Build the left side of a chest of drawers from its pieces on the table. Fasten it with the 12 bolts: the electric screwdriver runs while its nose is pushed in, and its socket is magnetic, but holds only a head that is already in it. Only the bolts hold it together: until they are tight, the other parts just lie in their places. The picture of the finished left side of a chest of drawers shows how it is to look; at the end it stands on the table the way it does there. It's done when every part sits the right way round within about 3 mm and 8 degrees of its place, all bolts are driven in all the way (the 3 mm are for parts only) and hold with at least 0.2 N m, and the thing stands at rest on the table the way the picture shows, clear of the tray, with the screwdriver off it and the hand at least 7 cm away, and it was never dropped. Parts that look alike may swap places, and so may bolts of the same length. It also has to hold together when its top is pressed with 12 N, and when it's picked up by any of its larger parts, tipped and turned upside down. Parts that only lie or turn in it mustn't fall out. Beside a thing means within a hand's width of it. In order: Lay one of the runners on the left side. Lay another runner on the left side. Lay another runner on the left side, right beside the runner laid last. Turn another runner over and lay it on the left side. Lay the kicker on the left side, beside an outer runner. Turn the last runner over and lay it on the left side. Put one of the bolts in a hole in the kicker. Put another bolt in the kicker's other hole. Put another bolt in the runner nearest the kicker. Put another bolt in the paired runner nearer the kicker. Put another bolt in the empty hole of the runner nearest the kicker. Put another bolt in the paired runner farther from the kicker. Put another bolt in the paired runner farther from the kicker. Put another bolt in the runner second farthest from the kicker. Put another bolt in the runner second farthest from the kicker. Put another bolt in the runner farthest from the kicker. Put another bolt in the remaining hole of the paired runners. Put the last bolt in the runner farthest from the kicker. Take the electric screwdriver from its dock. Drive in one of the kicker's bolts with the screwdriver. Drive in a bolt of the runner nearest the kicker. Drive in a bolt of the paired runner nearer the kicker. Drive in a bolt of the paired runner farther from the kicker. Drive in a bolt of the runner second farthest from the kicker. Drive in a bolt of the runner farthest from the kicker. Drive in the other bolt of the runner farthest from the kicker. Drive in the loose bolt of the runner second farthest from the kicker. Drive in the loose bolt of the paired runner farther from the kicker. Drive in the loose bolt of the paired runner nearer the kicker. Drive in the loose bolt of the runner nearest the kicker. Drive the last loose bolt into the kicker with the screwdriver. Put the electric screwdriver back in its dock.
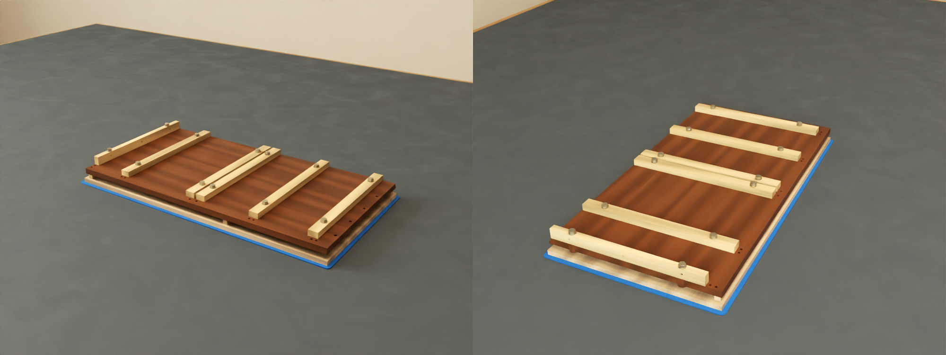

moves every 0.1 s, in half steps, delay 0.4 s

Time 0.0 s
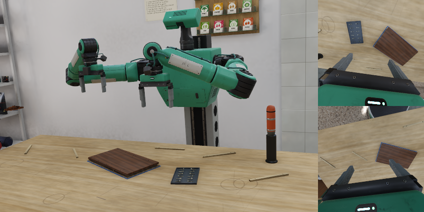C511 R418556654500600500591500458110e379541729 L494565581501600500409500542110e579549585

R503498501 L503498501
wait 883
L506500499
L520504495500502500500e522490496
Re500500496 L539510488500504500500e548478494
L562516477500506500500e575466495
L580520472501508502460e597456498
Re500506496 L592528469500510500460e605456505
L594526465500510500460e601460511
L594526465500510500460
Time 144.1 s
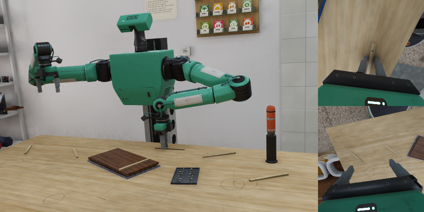C511 R354556683500600500591500458110e315540758 L498630646501600500536500593024e589561637

L501500502
hold
hold
hold
hold
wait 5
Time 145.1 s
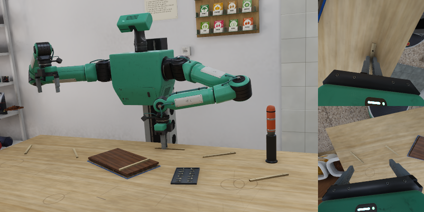C511 R354556683500600500591500458110e315540758 L498630646500600501536499593010e589561637

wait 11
L500498500
L496486497499498498500e494490492
L492472493499494498500
L475462481500484500500
L457458467500474500500
L447462459500470500500
L442468455498468501500
L442476453498466501500
L442480453499466503500e442500468
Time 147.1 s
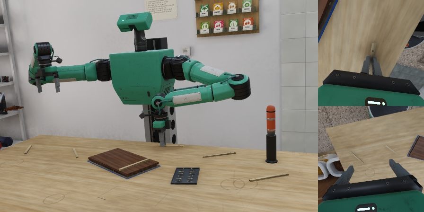C511 R354556684500600500591500458110e315540759 L495625644500600500530500595010e587559635

L442484453499466503500
L442486453500464500500
L442490453500464500500
L440494454498466501500
L440496454498466501500
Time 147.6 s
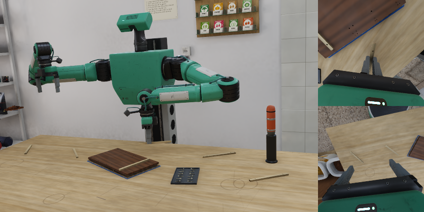C511 R354556683500600500591500458110e315540758 L479617631500600500500500600010e572560625

L442498453498466501500
L442500453498466501500
L442504453498466501500e439502489
L446514453498468501500
L452524456498470501500
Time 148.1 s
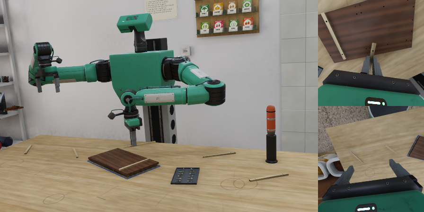C511 R354556683500600500591500458110e315541758 L464615619500600500469500595010e555561619

L468530471499480503500
L485526487499490503500
L496516497498496501500
L500504500
hold
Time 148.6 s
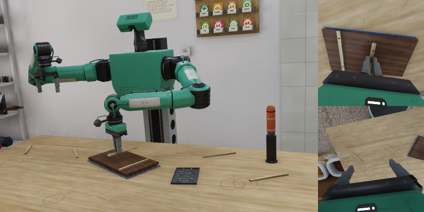C511 R354556684500600500591500458110e315540759 L446619604500600500438500579010e539563617

hold
L503498501
hold
hold
hold
hold
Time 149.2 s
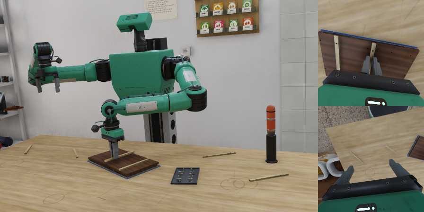C511 R354556684500600500591500458110e315540759 L444622602500600499435500576010e536566617

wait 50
L503502501
L504512500
L505516502
L504514503
hold
L501502502
L503500501501500502515
L503500501501500502509
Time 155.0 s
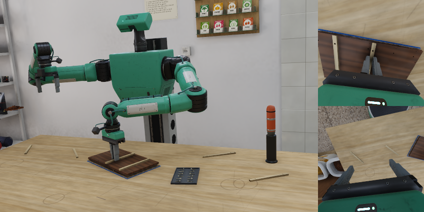C511 R354556684500600500591500458110e315540759 L444625602500600499435500576010e537567617

L503500501500500500500
hold
hold
hold
hold
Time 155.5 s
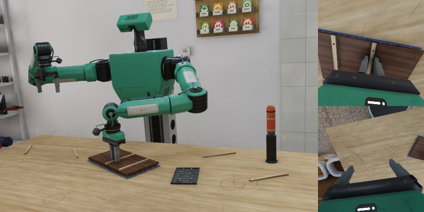C511 R354556684500600500591500458110e315540759 L444626602499600500435500576019e537567617

hold
hold
hold
hold
hold
hold
L501498502
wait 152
L503490501
L504474500
L521462492500502500500
L548458479500504500500e539472497
L572462470500506500505
L585470465500508500500
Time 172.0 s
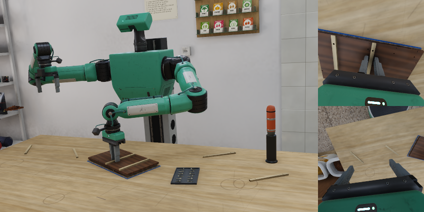C511 R354556684500600500591500458110e315540759 L444625602499600500435500576019e537567617

L591480463500510500500
L593484462500510500500
L593488462500510500500
L591492463502508499500e562484519
L591494463502508499500
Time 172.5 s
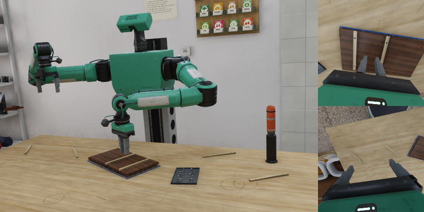C511 R354556684500600500591500458110e315540759 L458616596499600499438500579024e550561618

L593494462499510498500
L594496461499510498500
L594496461500508500500
L594496461500508500500e545484525
L594496461500510500500
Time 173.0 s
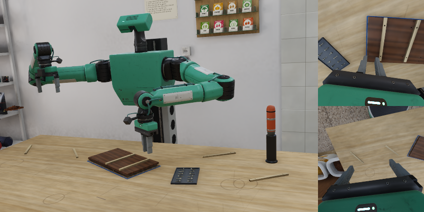C511 R354556684500600500591500458110e315541758 L483613585499600500446499584024e569557623

L594498461500510500500
L593500462499508498500
L593500462499508498500
L593502462500508500500
L593502462500508500500
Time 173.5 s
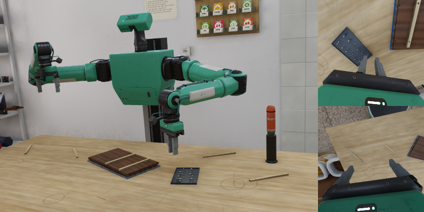C511 R354556683500600500591500458110e315540759 L510612573499600500454499589024e584553631

L591502463497510499500e514492511
L591504463497510499500
L591506463499508498500
L593508462499508498500
L591508463500510500500
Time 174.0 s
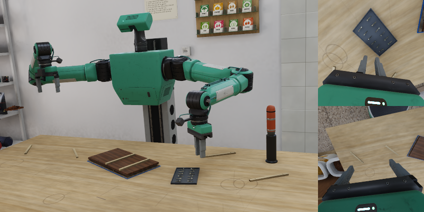C511 R354556683500600500591500458110e315540759 L535613562499600501461499592024e591552637

L592510464500510500500
L590512465497508499500
L585516465497508499500e478502482
L579520466499508498500
L560522473499506498500
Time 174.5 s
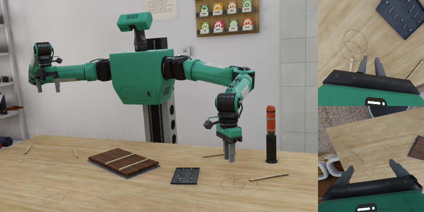C511 R354556683500600500591500458110e315540759 L561616551499600501470499595024e593552638

L536524483499504498500
L516516492
L504506500
L499498503
hold
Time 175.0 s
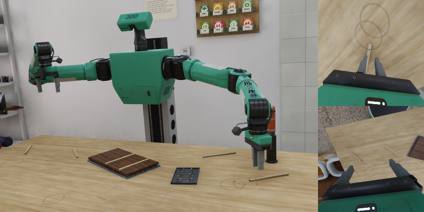C511 R354556683500600500591500458110e315539759 L583621541499600501477499597024e587554634

hold
hold
hold
hold
hold
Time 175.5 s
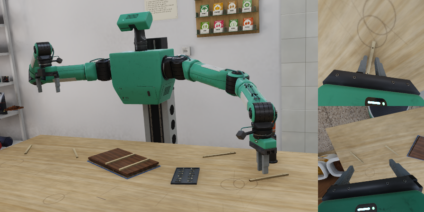C511 R354556683500600500591500458110e315539759 L586624540500600500478500598024e585555633

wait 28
L499504503
L499518503
L499526503
L501522502
L502514504
hold
hold
hold
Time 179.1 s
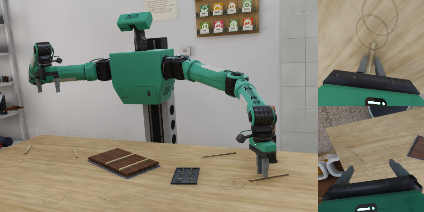C511 R354556683500600500591500458110e315540759 L585628540500600500478500598024e584557632

L499498503500500500477
hold
hold
hold
hold
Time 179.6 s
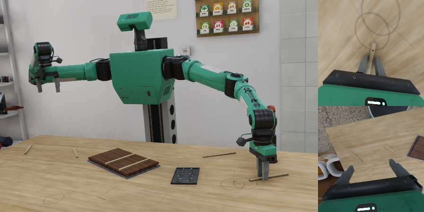C511 R354556683500600500591500458110e315539759 L586630540500600500478500598024e584558632

L499496503
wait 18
L497492504
L488480508
L472470516498498501500
L450466524500494500500
L431468531500492500500
L419472535500492500500
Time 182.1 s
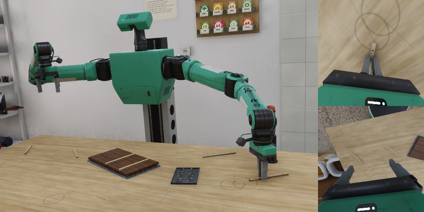C511 R354556683500600500591500458110e315540759 L586630540500600500478500598010e584557632

L414476537501492502500
L413480540501492502500e506490504
L413482540501490502500
L410484539500490500500
L410486539500492500500
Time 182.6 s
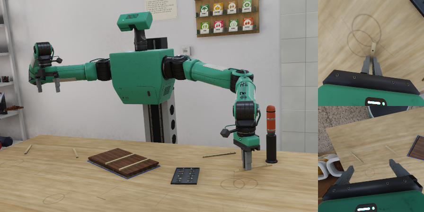C511 R354556683500600500591500458110e315540759 L573622546500600499473501596010e592554637

L410488539501492502500
L411490541501490502500
L409490542501492502500e478502482
L409490542500492500500
L410492539500490500500
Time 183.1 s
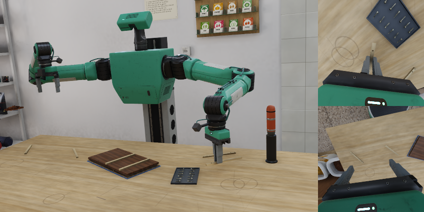C511 R354556683500600500591500458110e315539759 L546618557500600499465501594010e593553638

L409492537501490502500
L409492537501492502500
L411494541500492500500e457506472
L413496540500492500500
L412496538500492500500
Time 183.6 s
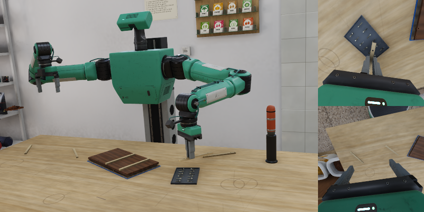C511 R354556683500600500591500458110e315539759 L524616567500600499457501590010e588554634

L410496539501492502500
L410498539501490502500
L410500539500490500500
L410500539500492500500e432508475
L413502540500492500500
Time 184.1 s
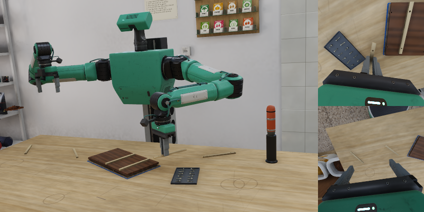C511 R354556683500600500591500458110e315540759 L499615578500600499450501586010e576557627

L414504537500492500500
L414510537501492502500
L415512537499492503500
L424516535498492501500
L436518529500492500500e438512492
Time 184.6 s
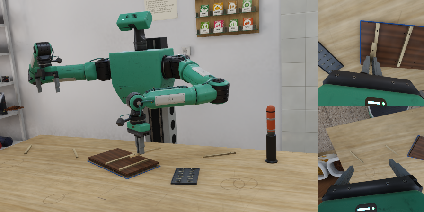C511 R354556683500600500591500458110e315539759 L473615588500600500442500582010e559560621

L460520517
L480516510
L495508504
hold
hold
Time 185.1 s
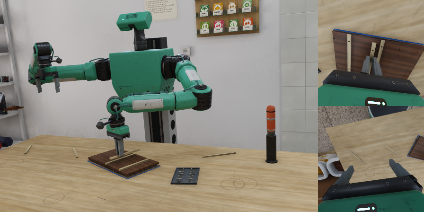C511 R354556684500600500591500458110e315539759 L449619598500600500435500576010e540565618

hold
hold
hold
hold
hold
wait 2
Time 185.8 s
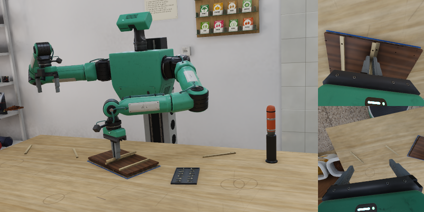C511 R354556684500600500591500458110e315540759 L446622600500600500435500576010e538566618

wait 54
L503504501
L504512503500498500500
L504514503
L503510501
L503506501
hold
L503500501500500500514
L501498502500500500509
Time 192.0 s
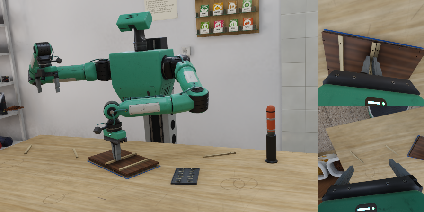C511 R354556684500600500591500458110e315540759 L446624600500600500434500575010e538567618

L501498502
hold
hold
hold
hold
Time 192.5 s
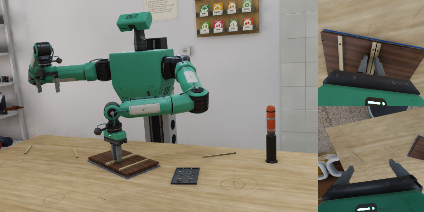C511 R354556684500600500591500458110e315540759 L446625600500600500434500575019e538568618

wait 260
L503488501
L505472502
L524460504498504501500
L552454506500508500505
L577458507500510500500
L591470509500512500500
L596482511502514499500e589480519
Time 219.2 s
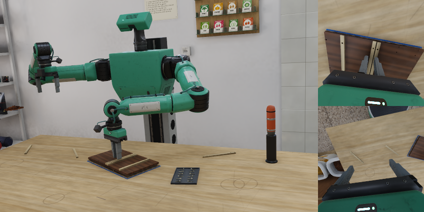C511 R354556683500600500591500458110e315540759 L447622600500600500434500575019e539567618

L597486508502516499500
L599490507500516500500
L601496511500514500500
L599496512500514500500
L598496510502514499500
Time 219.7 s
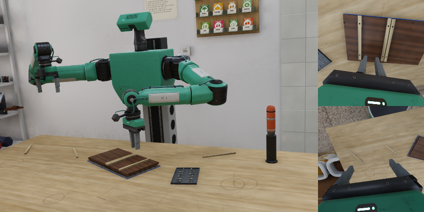C511 R354556684500600500591500458110e315540759 L467613602500600499443500582024e559561621

L598500510502516499500
L598502510500516500500
L598504510500514500500e573470558
L598506510500514500500
L598508510499514498500
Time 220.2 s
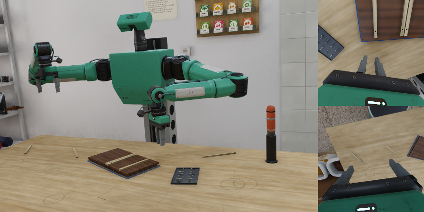C511 R354556684500600500591500458110e315540759 L495611604500600500455500589024e584557632

L598510510501514497500
L596514511502514499500
L596518511500514500500
L591524509500514500500
L580528510500512500500
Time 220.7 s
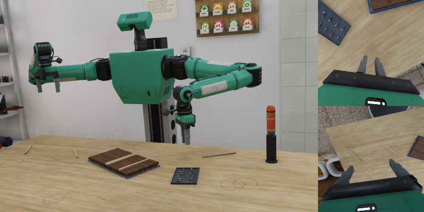C511 R354556683500600500591500458110e315539759 L522613606499600499469500595024e605549649

L557528508500508500500
L531526505499506498500
L512518501
hold
hold
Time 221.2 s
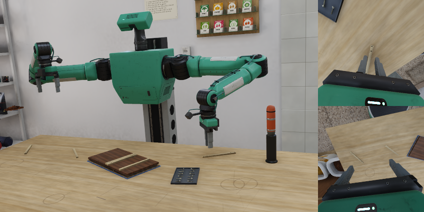C511 R354556683500600500591500458110e315539759 L549620609499600500482500598024e617541666

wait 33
L501500502
L501512502
L501526502
L501530502
L501526502
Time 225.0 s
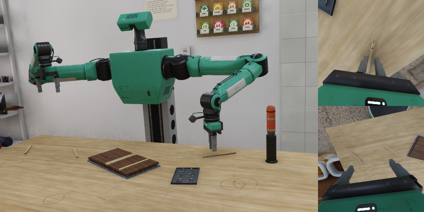C511 R354556683500600500591500458110e315539759 L551624609500600500484500599024e618540668

L499514503
hold
hold
L501496502500500500477
hold
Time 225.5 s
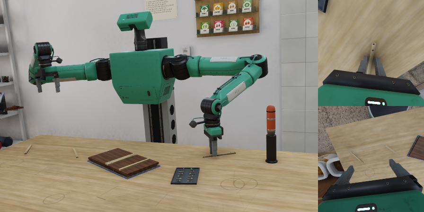C511 R354556683500600500591500458110e315539759 L552629609500600500484500599024e617541667

L501498502
hold
hold
hold
hold
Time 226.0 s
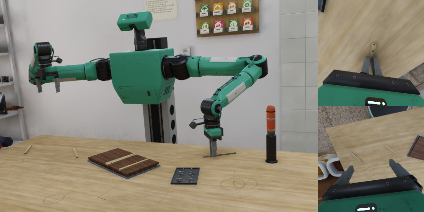C511 R354556683500600500591500458110e315539759 L552630609500600500484500599010e617541667

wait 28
L498496501
L493484503497502504500
L483470506494506505500
L462460509488512508500
L442456513485520514500
L434456514482522518500
R503500501 L432460515480522519500
R512506497503504492500e500496496 L428462517481524520500
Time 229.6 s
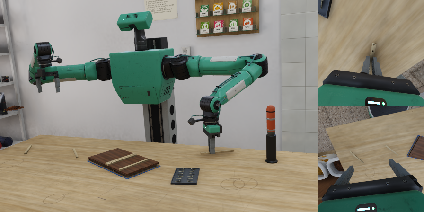C511 R354556683500600500591500458110e315539759 L549626610497600497487503599010e618540668

R524514490506510481460e501492493 L428464517484524521500e501502502
R532520484507514474460e500490491 L429466519484524521500
R537520480508516471460e501496488 L429468519485524523500e498508496
R541520480508516470460 L427468520486522522500
R543522479505516469460 L428470521487524524500
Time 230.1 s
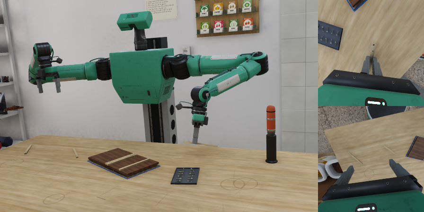C511 R356557683505600502590497456110e315539758 L530615614478596482507520598010e619538670

R541520478505516469479 L428468521487524524500
R541522478505516469500 L428470521489522523500
R542520477502516468500e502518495 L430470521490522525500
R542518477502516468500 L429470523491524527500
R542518477500516469500 L428470526493524526500
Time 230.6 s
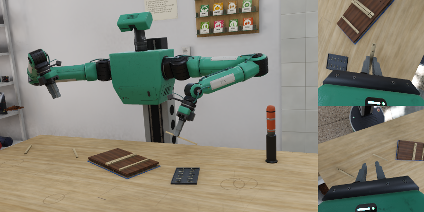C511 R367564676533594506578476442025e316540756 L510607619454586477522536591010e618540669

R544520476500516469500e503540496 L427472524493524526500
R543518475500516467500 L427470524493524528500e479520466
R542518473498516468500 L427470524495524527500
R541518474498516468500 L428470526497522526500
R541520474496516469500 L429474528498522528500
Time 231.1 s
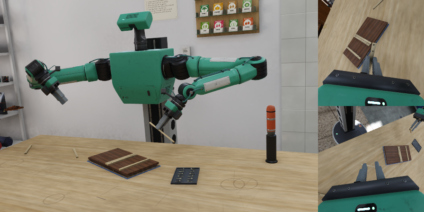C511 R377569670558582502560459432025e316546754 L492600624433572482531548582010e615543664

R542516473496516469500 L430472525498524528500
R542516473494516470500 L430470525500524527500
R542516473494516470500 L431470527501522526500
R544516472493516468500 L430470530502522528500
R544516472491516469500 L432472529504524527500e445562464
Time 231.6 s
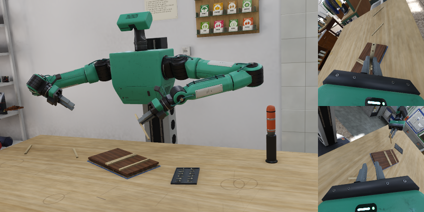C511 R390575661581558489531442425025e317556755 L469591631413550499534561571010e608549653

R542516471490516469500 L433472530506524526500
R545516469490516469500 L430472530506524526500
R547516468491516471500 L430474530506522526500
R551516467489516472500 L432472529508522525500e422580480
R551512468490516474500e532566483 L436474529509520522500
